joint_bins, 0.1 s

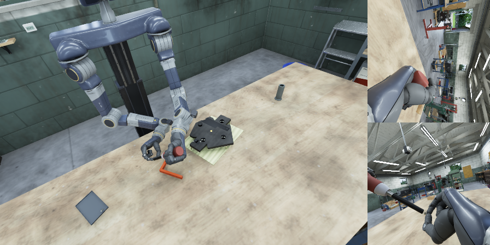R joints -39 12 -13 65 -87 -99 154, 486 -107 157, 89 -29 -36, -7 -85 52, 0, tips 18 38 105, 19 51 107, 6 45 62, -10 43 56, -22 42 51. L joints -7 28 -16 75 60 -27 80, 633 -84 329, 29 -90 32, -82 -6 57, 0, tips 36 -64 102, 20 -35 73, 5 -34 72, -9 -29 69, -20 -28 67. Torso joints 649. Base. Camera 1006 -148 829, -67 30 -68, 50 86 -12

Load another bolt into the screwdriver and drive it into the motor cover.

128 128 128 128 128 128 128 0 128 128 128 128 128 128 128 128 128 128 128 128 128 128 128 128 128 128 128 128 128 128 0 128 128 128 128 128 128 128 128 128 128 128 128 128 128 128 128 128 128 128
